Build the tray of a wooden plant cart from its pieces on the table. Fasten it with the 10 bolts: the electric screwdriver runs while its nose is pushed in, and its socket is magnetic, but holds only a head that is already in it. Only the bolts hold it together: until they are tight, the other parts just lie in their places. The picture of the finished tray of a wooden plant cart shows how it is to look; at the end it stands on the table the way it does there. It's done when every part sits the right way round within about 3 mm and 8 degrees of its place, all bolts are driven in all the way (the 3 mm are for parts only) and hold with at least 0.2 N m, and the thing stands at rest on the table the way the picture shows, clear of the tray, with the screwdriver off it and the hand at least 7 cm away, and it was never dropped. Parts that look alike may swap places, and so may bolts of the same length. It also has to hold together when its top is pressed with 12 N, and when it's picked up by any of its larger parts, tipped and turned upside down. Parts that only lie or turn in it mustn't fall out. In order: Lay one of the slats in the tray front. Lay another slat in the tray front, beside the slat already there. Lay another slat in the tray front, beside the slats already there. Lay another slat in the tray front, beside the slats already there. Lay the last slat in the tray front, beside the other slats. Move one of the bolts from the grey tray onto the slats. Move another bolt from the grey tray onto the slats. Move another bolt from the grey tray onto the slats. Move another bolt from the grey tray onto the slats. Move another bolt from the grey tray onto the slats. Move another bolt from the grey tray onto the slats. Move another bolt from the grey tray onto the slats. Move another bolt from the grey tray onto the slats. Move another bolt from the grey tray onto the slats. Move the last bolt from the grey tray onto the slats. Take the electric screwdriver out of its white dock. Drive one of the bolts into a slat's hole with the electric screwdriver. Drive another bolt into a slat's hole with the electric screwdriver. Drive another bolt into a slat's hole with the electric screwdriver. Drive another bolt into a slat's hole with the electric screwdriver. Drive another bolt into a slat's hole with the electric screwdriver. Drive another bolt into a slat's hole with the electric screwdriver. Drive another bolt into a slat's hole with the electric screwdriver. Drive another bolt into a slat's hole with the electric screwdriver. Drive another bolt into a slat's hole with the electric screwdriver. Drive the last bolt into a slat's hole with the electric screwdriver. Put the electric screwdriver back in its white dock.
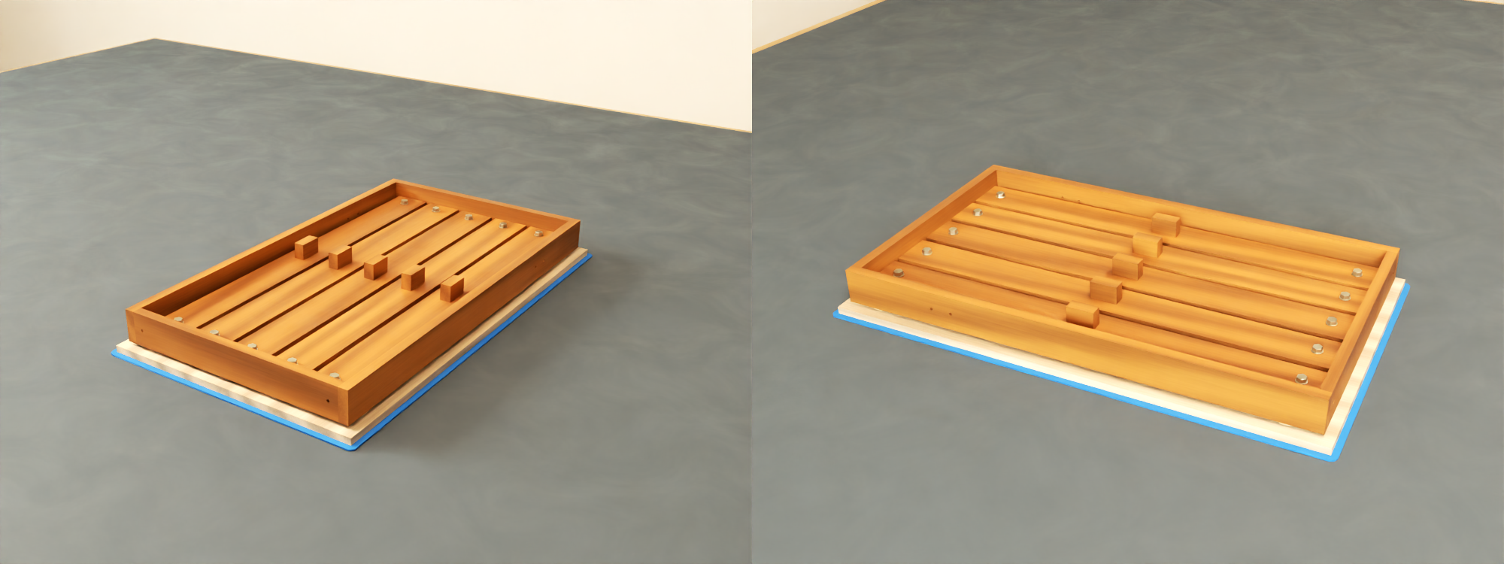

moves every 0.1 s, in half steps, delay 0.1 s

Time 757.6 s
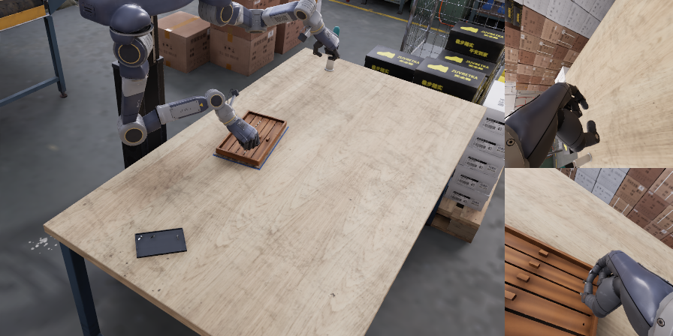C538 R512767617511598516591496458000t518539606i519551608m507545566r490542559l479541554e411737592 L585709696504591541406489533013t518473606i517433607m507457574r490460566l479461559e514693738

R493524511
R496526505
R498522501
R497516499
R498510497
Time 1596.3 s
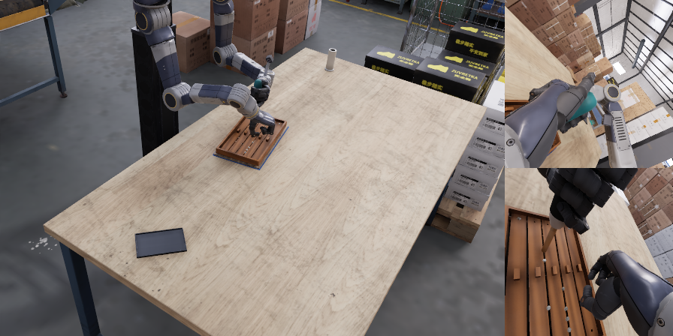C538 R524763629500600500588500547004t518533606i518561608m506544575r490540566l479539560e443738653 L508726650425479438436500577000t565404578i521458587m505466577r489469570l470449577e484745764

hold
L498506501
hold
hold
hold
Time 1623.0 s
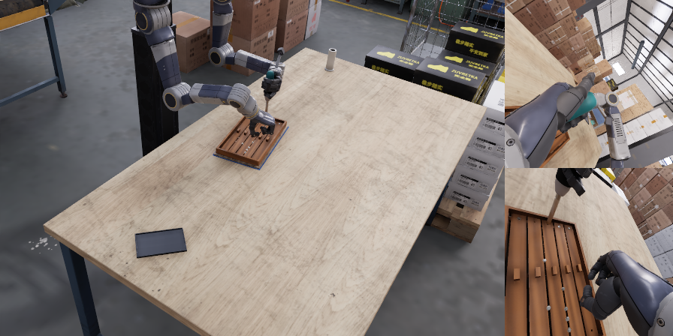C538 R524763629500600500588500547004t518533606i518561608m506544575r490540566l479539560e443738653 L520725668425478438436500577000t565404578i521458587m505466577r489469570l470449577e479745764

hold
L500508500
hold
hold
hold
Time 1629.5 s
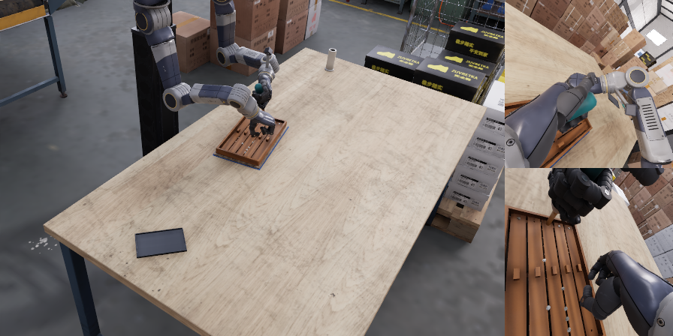C538 R524763629500600500588500547004t518533606i518561608m506544575r490540566l479539560e443739653 L510735652424519438435487575000t565404578i521458587m505466577r489469569l470449577e487745765

L503478508497500502500
L505472511492500505500
L499480503490500506500
L493484493485500510500
L489482486479500511500
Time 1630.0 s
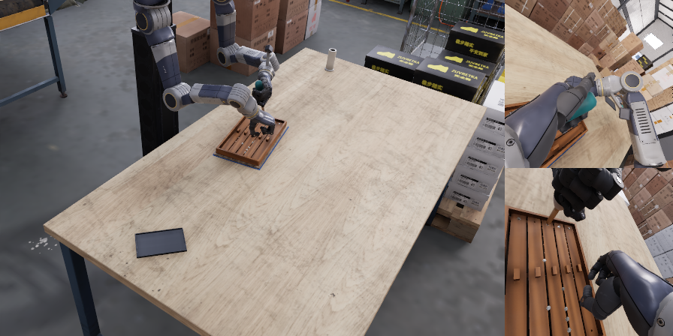C538 R524763629500600500588500547004t518533606i518561608m506544575r490540566l479539560e443739653 L510730651424513436435488575000t565404578i521458587m505466577r489469569l470449577e488745765

L488480484475498513500
L488478484475498516500
L488478484475500516500
L489480483478500514500
L493486488483500511500
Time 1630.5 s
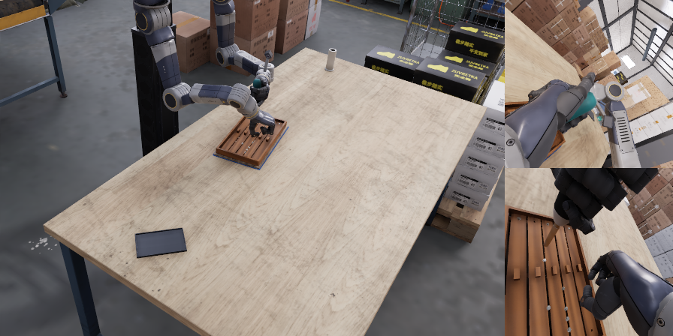C538 R524763629500600500588500547004t518533606i518561608m506544575r490540566l479539560e443739653 L507724646424487437436497577000t565404578i521458587m505466577r489469569l470449577e487745764

L496496493488500507500
L496500498
L497500499498498501500
hold
hold
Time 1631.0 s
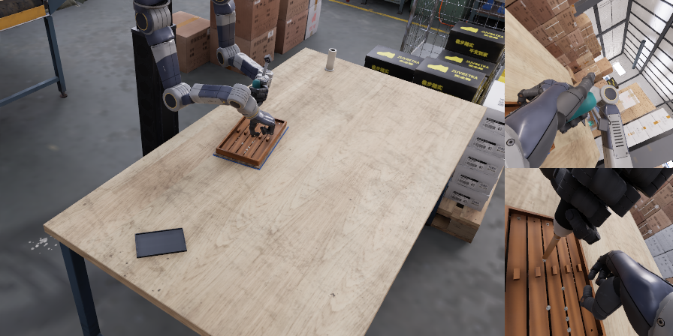C538 R524763629500600500588500547004t518533606i518561608m506544575r490540566l479539560e443739653 L507723645425478437436500577000t565404578i521458587m505466577r489469569l470449577e488745763

hold
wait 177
L498502501
L498506501
L498506501
L498504501
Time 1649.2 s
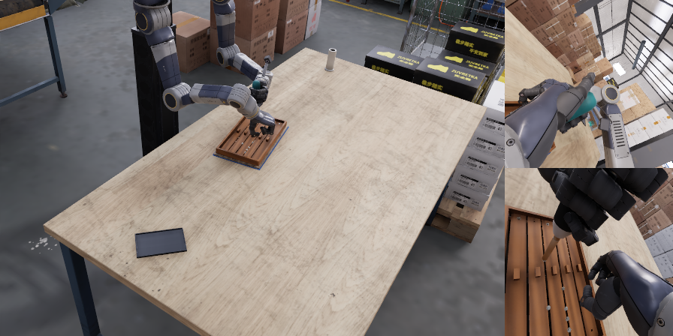C538 R524763629500600500588500547004t518533606i518561608m506544575r490540566l479539560e443739653 L507724645425478437436500577000t565404578i521458587m505466577r489469569l470449577e487745763

L498502501
hold
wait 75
L498496501
L500494500
L500496500
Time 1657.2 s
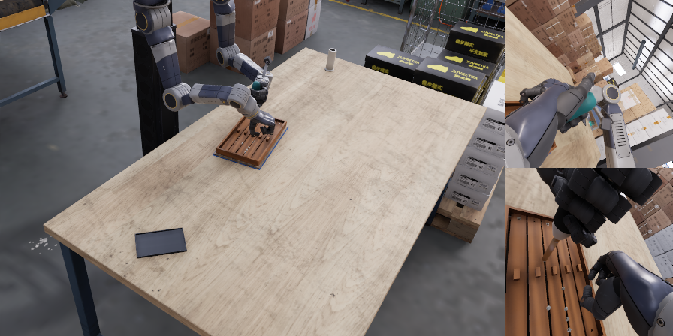C538 R524763629500600500588500547004t518533606i518561608m506544575r490540566l479539560e443739653 L507725644425478437436500577000t565404578i521458587m505466577r489469569l470449577e487745763

L498500501
hold
hold
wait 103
L499502503
L498504501
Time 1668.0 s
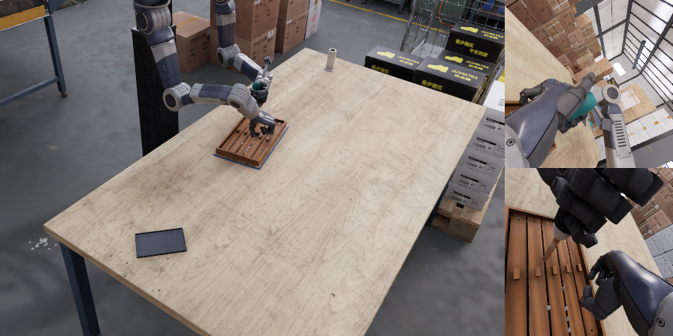C538 R524763629500600500588500547004t518533606i518561608m506544575r490540566l479539560e443739653 L507725644425478437436500577000t565404578i521458587m505466577r489469569l470449577e488745763

hold
L497502499
L496502500
L496504500
L498504501500502500500
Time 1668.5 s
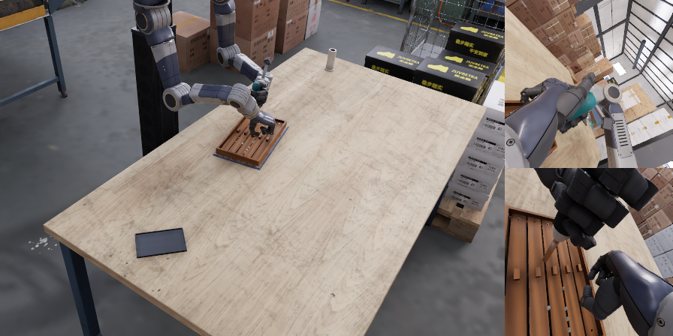C538 R524763629500600500588500547004t518533606i518561608m506544575r490540566l479539560e443739653 L506726644425478437436500577000t565404578i521458587m505466577r489469569l470449577e488745763

L498504501
L498504501
hold
Lm500499494
L498504501
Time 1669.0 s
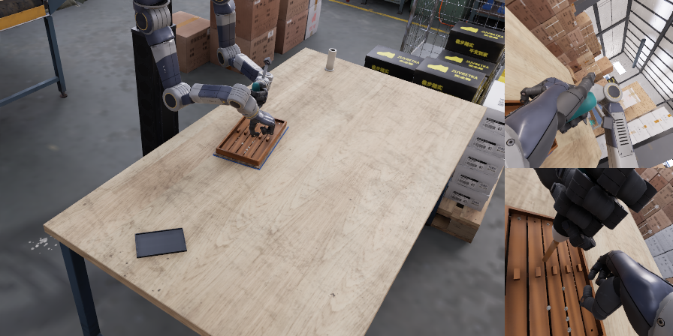C538 R524763629500600500588500547004t518533606i518561608m506544575r490540566l479539560e443739653 L506726644425479438436500577000t565404578i521458587m505466577r489469569l470449577e488745763

hold
hold
L500504500
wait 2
L498504501
hold
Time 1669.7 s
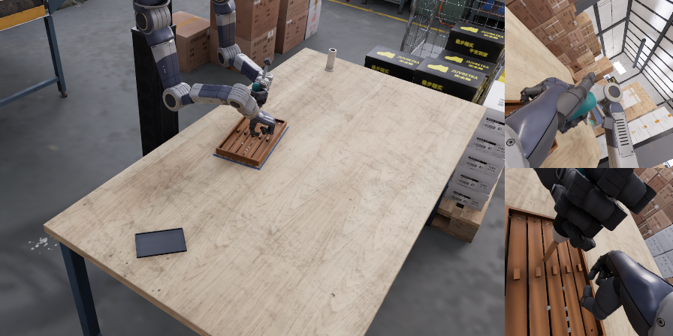C538 R524763629500600500588500547004t518533606i518561608m506544575r490540566l479539560e443739653 L506726644425479438436500577000t565404578i521458587m505466577r489469569l470450577e488745762

hold
hold
L499504503
hold
hold
L498504501
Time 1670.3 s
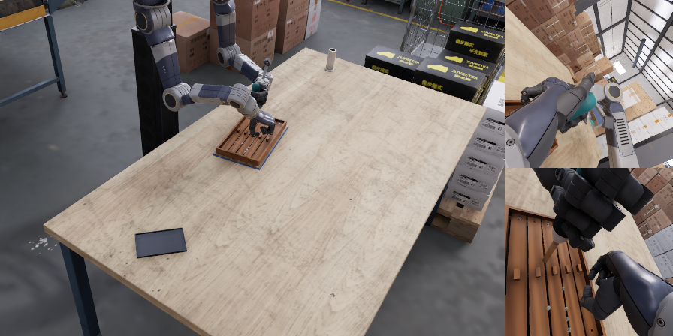C538 R524763629500600500588500547004t518533606i518561608m506544575r490540566l479539560e443739653 L506726644425479438436500577000t565404578i521458586m505466577r489469569l470450577e488745762

hold
L499500503
L499498503
L502498503
hold
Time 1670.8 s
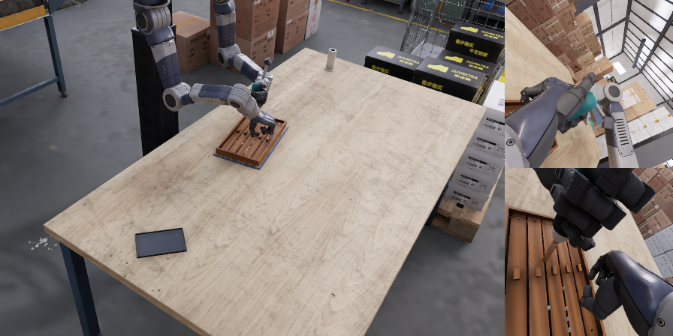C538 R524763629500600500588500547004t518533606i518561608m506544575r490540566l479539560e443739653 L506726644425479438436500577000t565404578i521458586m505466577r489469569l470450577e488745762

hold
hold
hold
hold
hold
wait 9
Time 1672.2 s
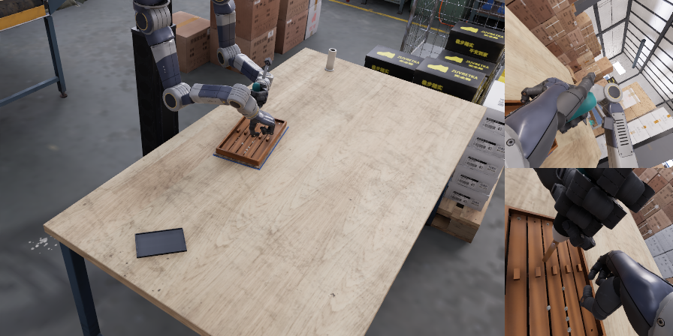C538 R524763629500600500588500547004t518533606i518561608m506544575r490540566l479539560e443739653 L507726644425478438436500577000t565404578i521458586m505466577r489469569l470450577e488745762

hold
hold
hold
hold
hold
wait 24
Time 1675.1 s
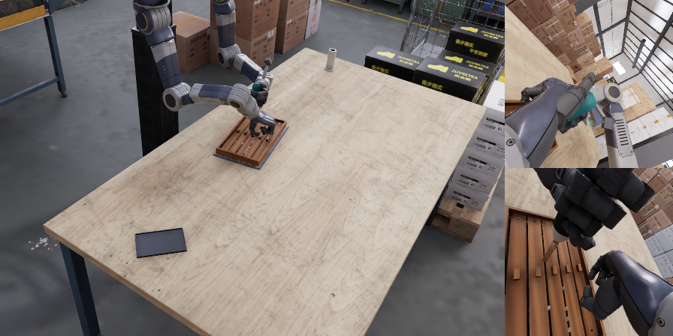C538 R524763629500600500588500547004t518533606i518561608m506544575r490540566l479539560e443739653 L507726644425478438436500577000t565404578i521458586m505466577r489469569l470450577e488745762

hold
hold
hold
hold
hold
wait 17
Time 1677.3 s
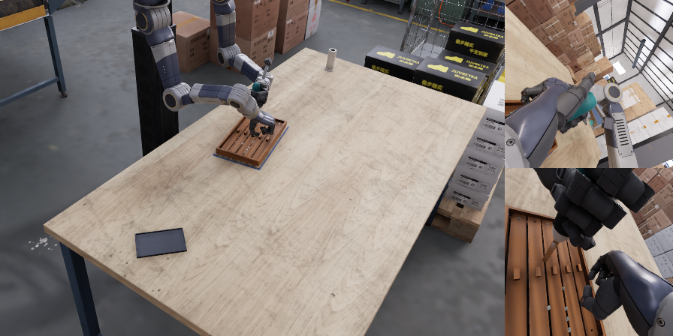C538 R524763629500600500588500547004t518533606i518561608m506544575r490540566l479539560e443739653 L507726644425478438436500577000t565404578i521458586m505466577r489469569l470450577e488745762

hold
hold
hold
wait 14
L499498503
L499494503
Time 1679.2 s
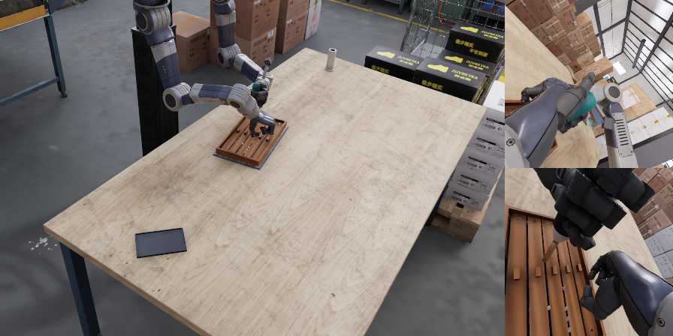C538 R524763629500600500588500547004t518533606i518561608m506544575r490540566l479539560e443739653 L507726644425478438436500577000t565404578i521458586m505466577r489469569l470450577e488745762

L499488503
L498480504
L497476507
L498478515496500498500
L502482529
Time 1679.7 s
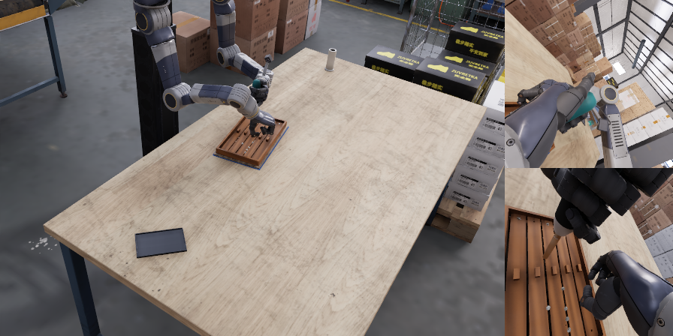C538 R524763629500600500588500547004t518533606i518561608m506544575r490540566l479539560e443739653 L507722645425478438436500577000t565403578i521458586m505466577r489469569l470450577e488745763

L508488547496500498500
L512494561
L516498566
L517498568
L516498566
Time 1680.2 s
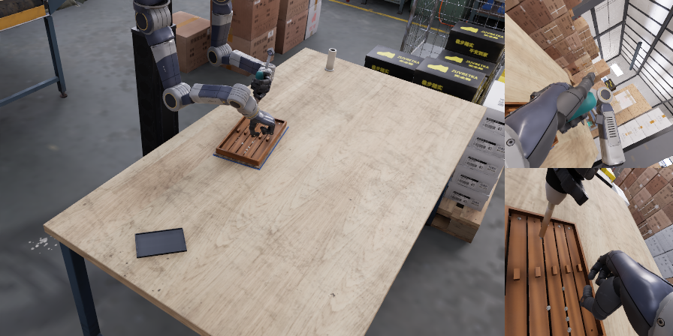C538 R524763629500600500588500547004t518533606i518561608m506544575r490540566l479539560e443739653 L510721659425477438436502577000t565403578i521458586m505466577r489469569l470450577e477745765

L514500560
L509502544
L507502529
L502500515
hold
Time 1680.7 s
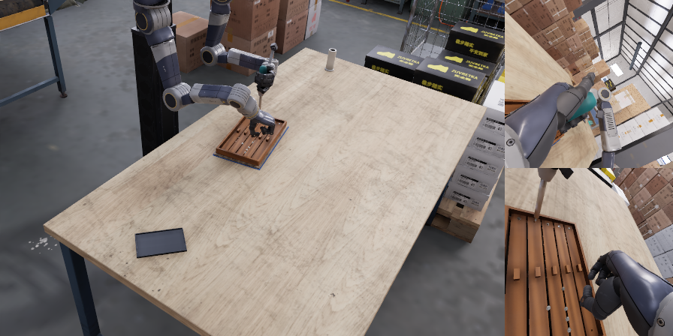C538 R524763629500600500588500547004t518533606i518561608m506544575r490540566l479539560e443739653 L514721671425477438436502577000t565403578i521458586m505466577r489469569l470450577e469745764

hold
hold
hold
hold
hold
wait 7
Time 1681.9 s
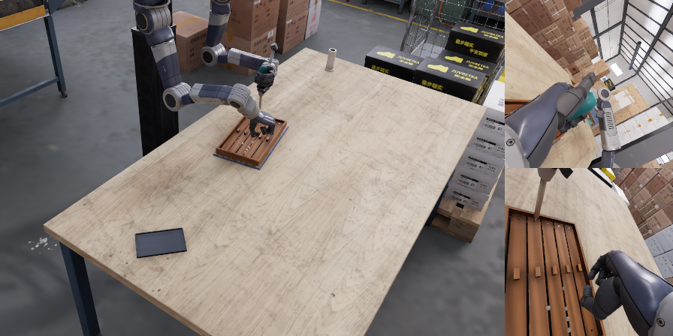C538 R524763629500600500588500547004t518533606i518561608m506544575r490540566l479539560e443739653 L513721671425477439436502577000t565403578i521458586m505466577r489469569l470450577e470745764

hold
hold
hold
hold
hold
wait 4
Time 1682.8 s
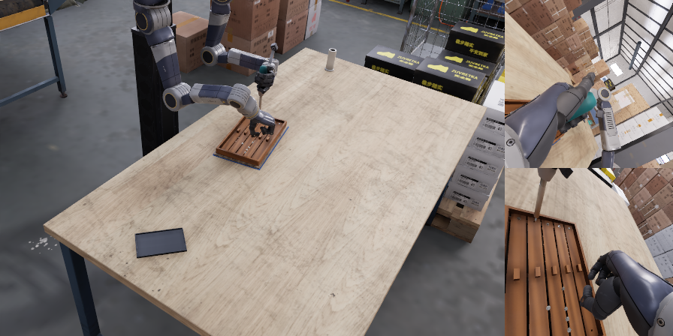C538 R524763629500600500588500547004t518533606i518561608m506544575r490540566l479539560e443739653 L513721671425477439436502577000t565403578i521458586m505466577r489469569l470450577e470745764

hold
hold
hold
hold
hold
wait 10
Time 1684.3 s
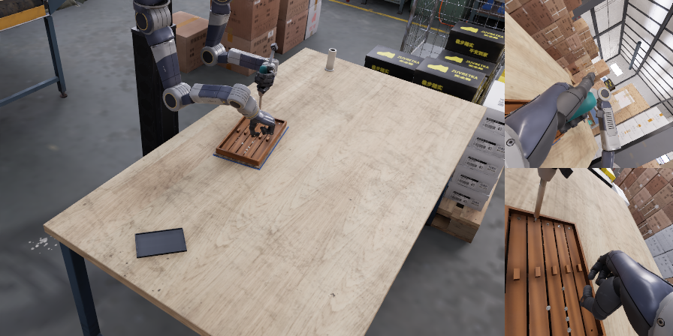C538 R524763629500600500588500547004t518533606i518561608m506544575r490540566l479539560e443739653 L513721671425477439436502577000t565403578i521458586m505466577r489469569l470450577e470745764

hold
hold
hold
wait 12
L497502502
L494504502
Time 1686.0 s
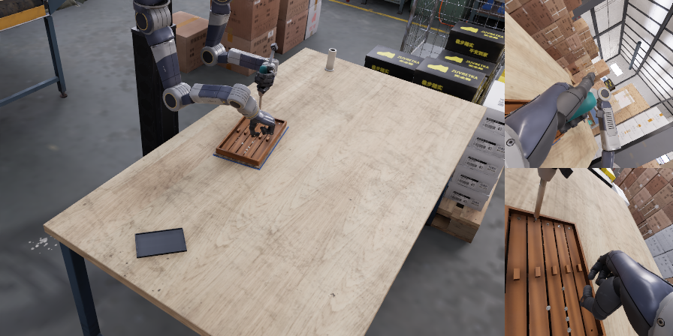C538 R524763629500600500588500547004t518533606i518561608m506544575r490540566l479539560e443739653 L513721671425477439436502577000t565403578i521458586m505466577r489469569l470450577e470745764

L497504502
L498504501
L498504501
L497504502
hold
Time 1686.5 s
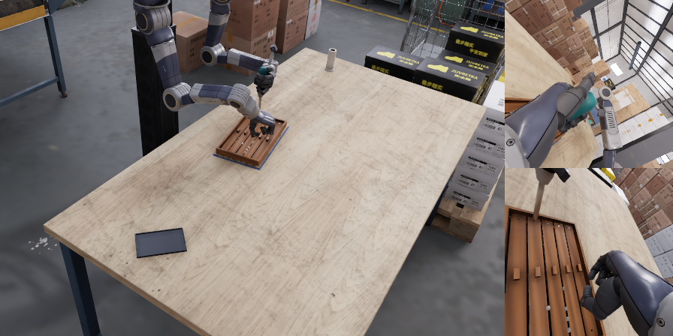C538 R524763629500600500588500547004t518533606i518561608m506544575r490540566l479539560e443739653 L513723672425477439436502577000t565403578i521458586m505466577r489469569l470450577e469745764

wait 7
L498498501
hold
hold
hold
hold
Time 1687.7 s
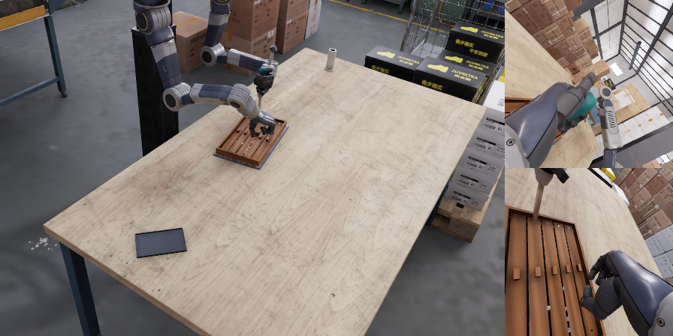C538 R524763629500600500588500547004t518533606i518561608m506544575r490540566l479539560e443739653 L513723672425477439436502577000t565403578i521458586m505466577r489469569l470450577e469745764

hold
hold
hold
hold
hold
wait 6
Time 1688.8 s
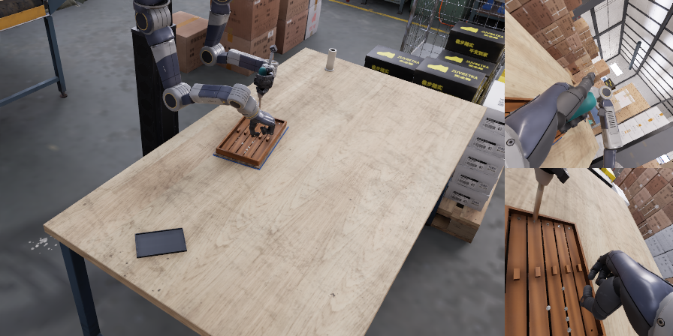C538 R524763629500600500588500547004t518533606i518561608m506544575r490540566l479539560e443739653 L513723672425477439436502577000t565403578i521458586m505466577r489469569l470450577e469745764

hold
hold
hold
hold
hold
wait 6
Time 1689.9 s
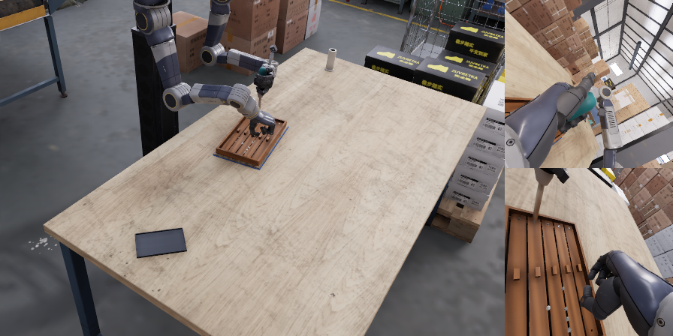C538 R524763629500600500588500547004t518533606i518561608m506544575r490540566l479539560e443739653 L513723672425477439436502577000t565403578i521458586m505466577r489469569l470450577e469745764

hold
hold
hold
hold
hold
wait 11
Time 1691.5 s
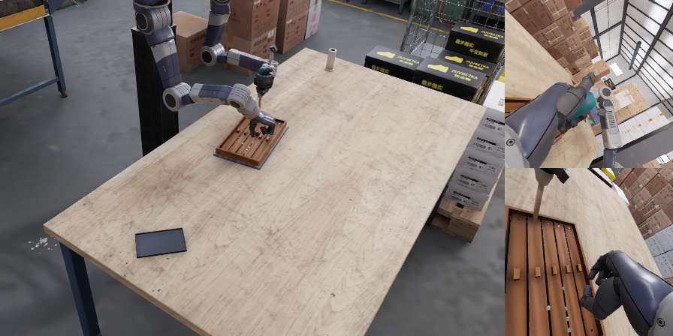C538 R524763629500600500588500547004t518533606i518561608m506544575r490540566l479539560e443739653 L513723672425477439436502577000t565403578i521458586m505466577r489469569l470450577e469745764

hold
hold
hold
hold
hold
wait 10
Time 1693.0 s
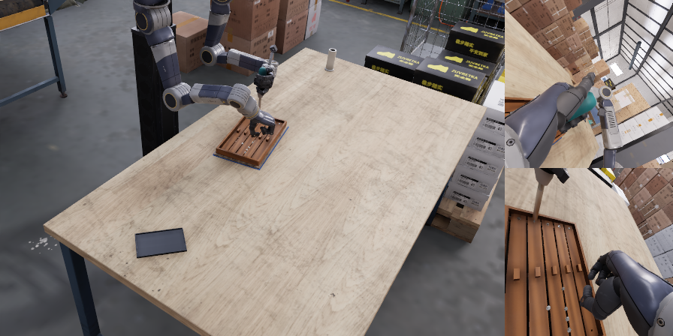C538 R524763629500600500588500547004t518533606i518561608m506544575r490540566l479539560e443739653 L513723672425477439436502577000t565403578i521458586m505466577r489469569l470450577e469745764

hold
hold
hold
hold
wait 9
L498502501
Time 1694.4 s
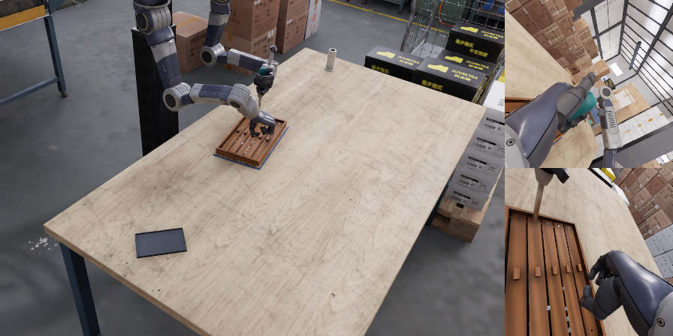C538 R524763629500600500588500547004t518533606i518561608m506544575r490540566l479539560e443739653 L513723672425477439436502577000t565403578i521458586m505466577r489469569l470450577e469745764

L498506501
L498508501
L498506501
L498506501
L498508501
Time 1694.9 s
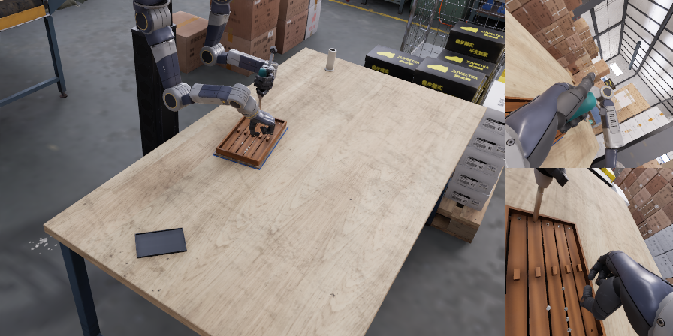C538 R524763629500600500588500547004t518533606i518561608m506544575r490540566l479539560e443739653 L513725672425477439436503577000t565403578i521458586m505466577r489469569l470450577e469745764

hold
L500506500
hold
L499506503
L499506503
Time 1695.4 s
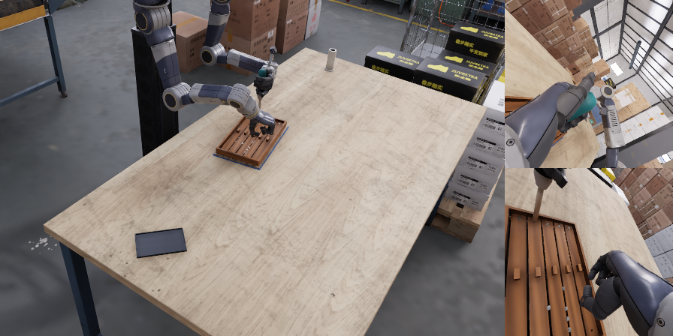C538 R524763629500600500588500547004t518533606i518561608m506544575r490540566l479539560e443739653 L513725671424478439436503577000t565403578i521458586m505466577r489469569l470450577e469745764

hold
L500506500501500502500
hold
hold
hold
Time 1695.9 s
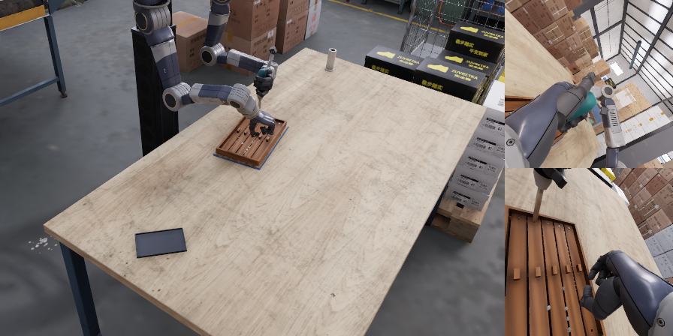C538 R524763629500600500588500547004t518533606i518561608m506544575r490540566l479539560e443739653 L513726672424478439436503577000t565404578i521458586m505466577r489469569l470449577e469745764

L499506503
hold
hold
hold
L501506502
